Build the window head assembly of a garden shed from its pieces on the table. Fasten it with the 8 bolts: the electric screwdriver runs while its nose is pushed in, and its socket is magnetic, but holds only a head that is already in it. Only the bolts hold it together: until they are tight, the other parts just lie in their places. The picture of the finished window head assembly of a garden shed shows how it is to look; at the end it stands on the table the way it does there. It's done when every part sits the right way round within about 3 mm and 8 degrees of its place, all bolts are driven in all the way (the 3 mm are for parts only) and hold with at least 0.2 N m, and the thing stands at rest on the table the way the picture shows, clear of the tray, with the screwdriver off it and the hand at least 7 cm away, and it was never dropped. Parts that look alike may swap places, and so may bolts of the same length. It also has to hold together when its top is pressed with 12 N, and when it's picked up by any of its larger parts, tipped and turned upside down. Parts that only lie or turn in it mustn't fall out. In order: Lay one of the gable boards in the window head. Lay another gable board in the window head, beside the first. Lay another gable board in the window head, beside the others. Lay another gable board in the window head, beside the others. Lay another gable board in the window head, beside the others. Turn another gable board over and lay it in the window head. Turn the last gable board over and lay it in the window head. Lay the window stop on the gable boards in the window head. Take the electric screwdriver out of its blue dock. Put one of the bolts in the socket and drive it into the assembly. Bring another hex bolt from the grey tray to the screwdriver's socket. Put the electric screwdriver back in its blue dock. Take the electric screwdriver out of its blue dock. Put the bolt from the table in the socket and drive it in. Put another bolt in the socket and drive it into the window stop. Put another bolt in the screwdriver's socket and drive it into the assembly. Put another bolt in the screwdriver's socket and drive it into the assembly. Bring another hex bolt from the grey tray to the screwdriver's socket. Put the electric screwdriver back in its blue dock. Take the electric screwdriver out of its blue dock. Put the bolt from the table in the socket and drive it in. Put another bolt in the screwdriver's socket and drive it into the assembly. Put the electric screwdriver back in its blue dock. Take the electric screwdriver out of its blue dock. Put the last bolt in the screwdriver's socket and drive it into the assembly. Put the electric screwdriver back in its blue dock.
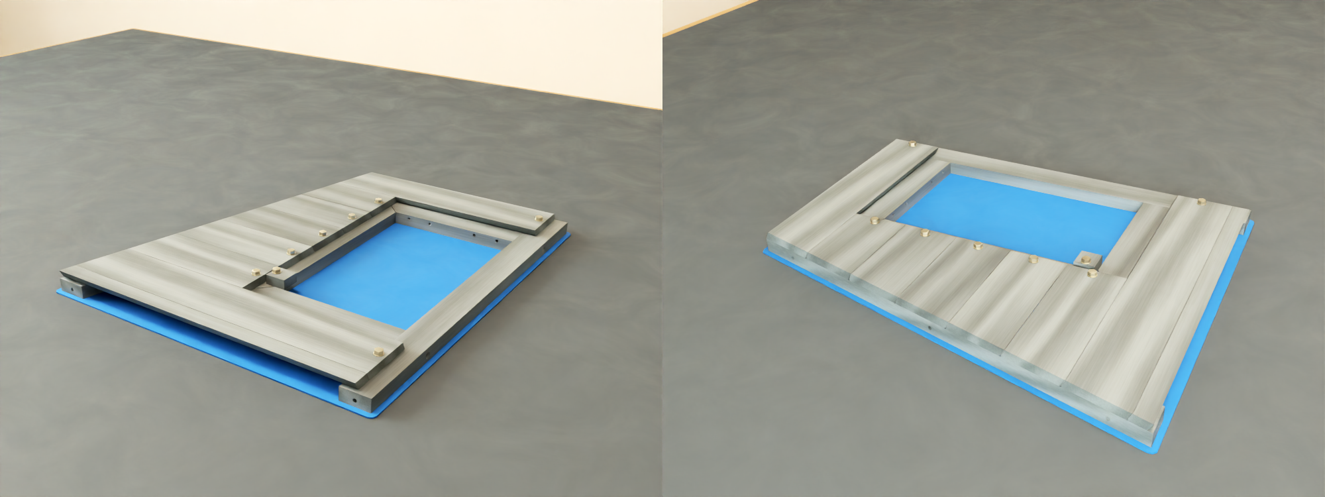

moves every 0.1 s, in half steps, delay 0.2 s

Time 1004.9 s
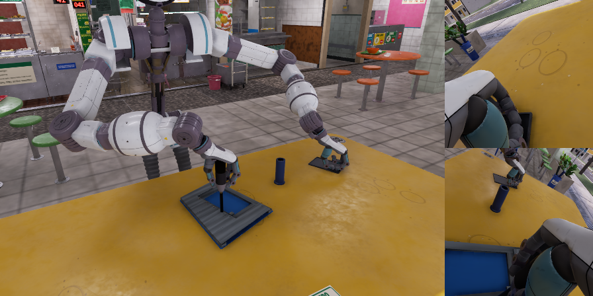C524 R498637485496600503596503526022t520530652i534568653m510577654e369593503 L628672564500599488403503522000t525451631i528433634m509446585e584568679

Rm498482492 Lt500497499m500499497
R498518499 Li500503499
Lm500498499
Lm500499499
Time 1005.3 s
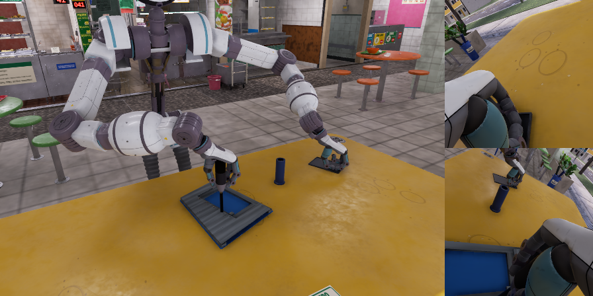C524 R498637485496600503596503526022t520531652i533569653m508577654e369593503 L628672564500599488403503522000t524450632i528433634m509446580e584568679

Lm500499499
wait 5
Ri498490496 Lt501496499
hold
hold
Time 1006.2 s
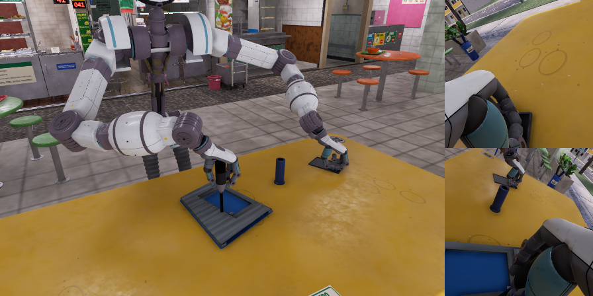C524 R498637485496600504596503526022t521531652i533569653m508577654e369593503 L628672564500599488403503522000t525449632i528433634m509444579e584568679

Li501504498
hold
Lt500498499i500503499
Lt500499499i500502499m500501502
Lm500501503
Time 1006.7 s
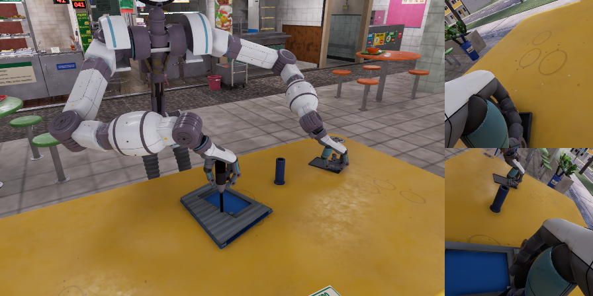C524 R498637485496600504596503526022t521531652i533569653m508577654e369593503 L628672564500599488403503522000t525449632i528433634m509444579e584568679

Lt500498499m500501504
hold
Lm500500502
hold
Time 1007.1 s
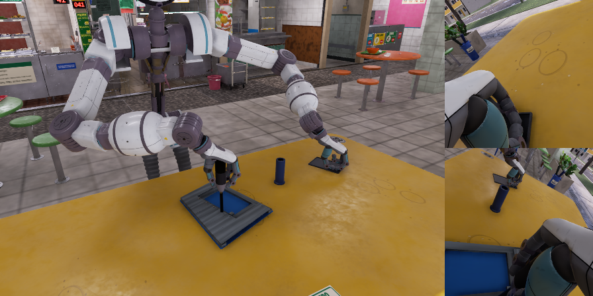C524 R498637485496600504596503526022t521531652i533569653m508577654e369593503 L628672564500599488403503522000t524449632i528433634m509445583e584568679

hold
Lm500500501
hold
hold
Li500502500
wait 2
Lt501497498i501503499m500500499
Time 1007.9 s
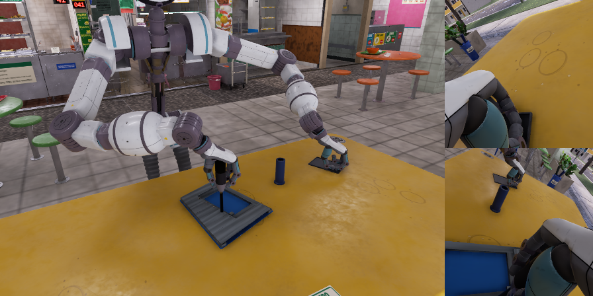C524 R498637485496600504596503526022t521531652i533569653m508577654e369593503 L628672564500599488403503522000t524450633i528433635m509445584e584568679

Lt501496498m500500498
Ri498491496 Li501504498m500499497
Rm499482491 Lt500495497m500499497
Lm500499497
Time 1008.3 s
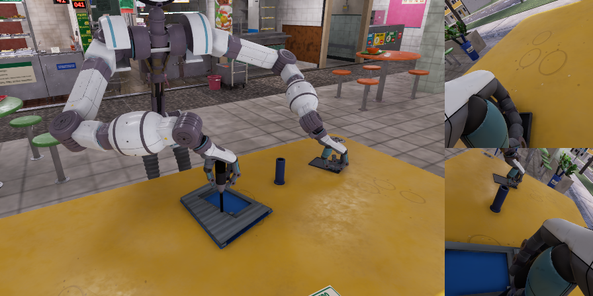C524 R498637485496600504596503526022t521531652i533569653m508577654e369593503 L628672564500599488403503522000t525450633i528434635m509445582e584568679

Lt501495497
Rm500482492
Lm500500499
hold
